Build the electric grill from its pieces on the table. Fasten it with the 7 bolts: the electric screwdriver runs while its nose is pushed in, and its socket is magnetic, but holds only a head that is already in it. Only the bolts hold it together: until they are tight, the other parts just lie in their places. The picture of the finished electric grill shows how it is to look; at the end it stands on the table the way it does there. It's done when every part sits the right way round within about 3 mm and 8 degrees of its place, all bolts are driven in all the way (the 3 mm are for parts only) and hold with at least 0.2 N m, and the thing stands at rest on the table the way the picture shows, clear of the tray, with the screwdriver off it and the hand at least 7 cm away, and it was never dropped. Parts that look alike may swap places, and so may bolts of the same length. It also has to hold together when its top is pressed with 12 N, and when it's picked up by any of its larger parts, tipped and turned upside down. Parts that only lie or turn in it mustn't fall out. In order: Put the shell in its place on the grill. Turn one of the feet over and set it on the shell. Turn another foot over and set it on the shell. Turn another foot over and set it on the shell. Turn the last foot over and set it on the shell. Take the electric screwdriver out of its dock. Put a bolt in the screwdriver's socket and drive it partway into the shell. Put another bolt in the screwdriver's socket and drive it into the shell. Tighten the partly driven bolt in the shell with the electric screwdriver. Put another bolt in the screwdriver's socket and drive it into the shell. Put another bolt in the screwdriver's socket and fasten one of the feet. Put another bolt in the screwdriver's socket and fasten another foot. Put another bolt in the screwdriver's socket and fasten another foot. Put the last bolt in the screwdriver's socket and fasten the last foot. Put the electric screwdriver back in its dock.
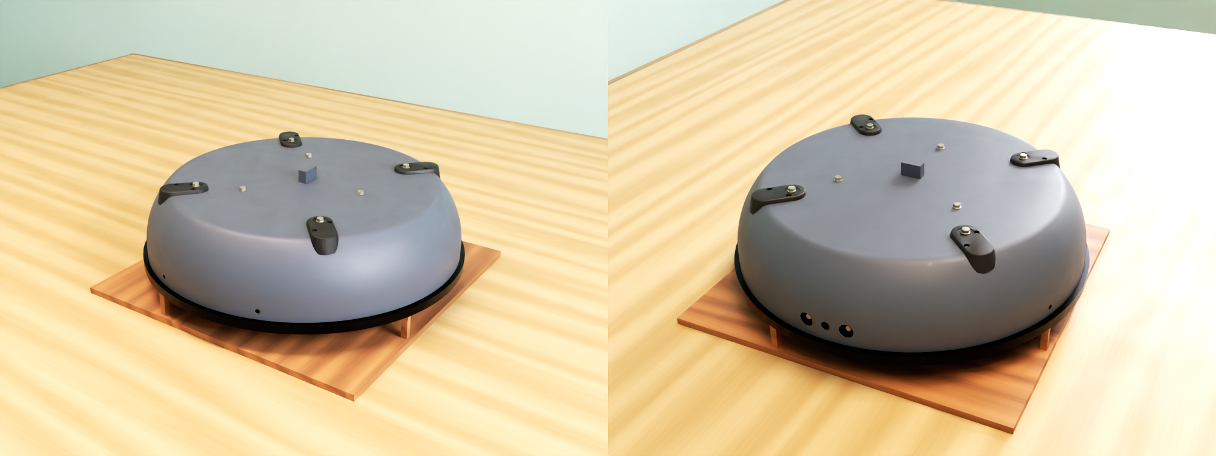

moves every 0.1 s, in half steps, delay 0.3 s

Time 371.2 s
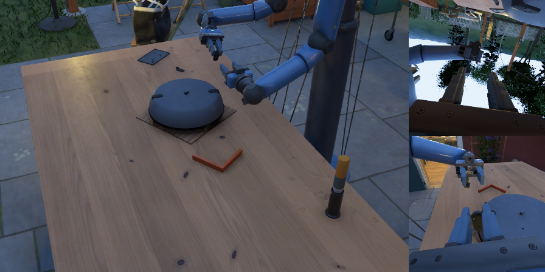C536 R513719690526520405405487471022e575688754 L520720666464500593407500464040e605688649

R512478450487492484500 L500500500
R507488471492496490500
R503494488
hold
hold
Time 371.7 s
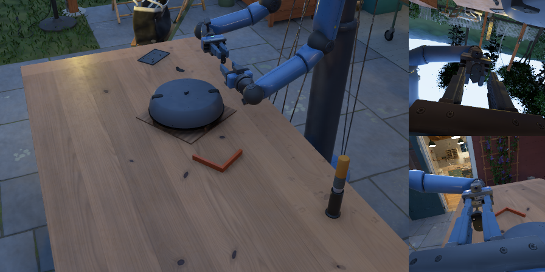C536 R517712673536501407407499464022e568688752 L520720666464500593407500464040e605688649

hold
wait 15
L497500508
L491500520
L488500528
L488498525
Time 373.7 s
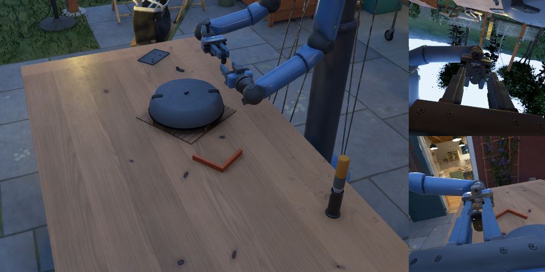C536 R517712673536501407407499464022e568688752 L520720667464500593407500464040e605688649

L491498520
L494500516
L497500508
hold
hold
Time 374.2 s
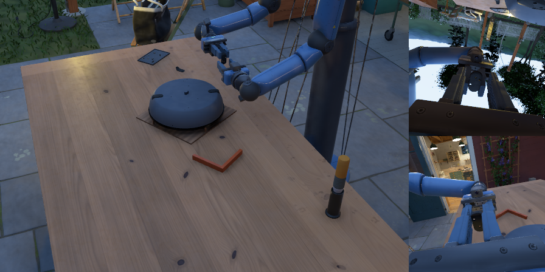C536 R517712673536501407407499464022e568688752 L517720673464501593407500464040e605688650

L500500500502500501471
hold
hold
hold
hold
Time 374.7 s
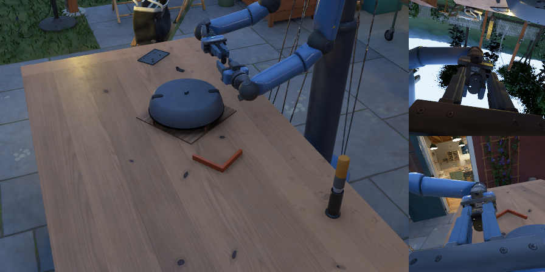C536 R517712673536501407407499464022e568688752 L517720674464500593407500464040e605688650

L500498500
hold
hold
hold
hold
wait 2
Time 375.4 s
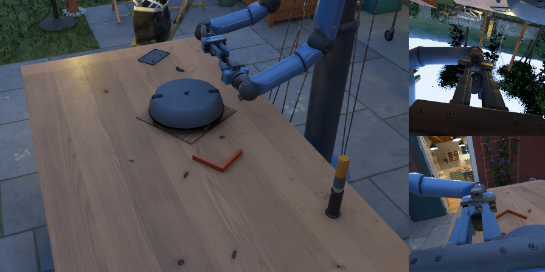C536 R517712673536500407407499464022e568688752 L517720674464500593407499464022e605688650

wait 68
R500500500500500500518
hold
hold
hold
hold
hold
R499500502
R495500514
R487498530
R480502547502500501500 L504502491497500498500
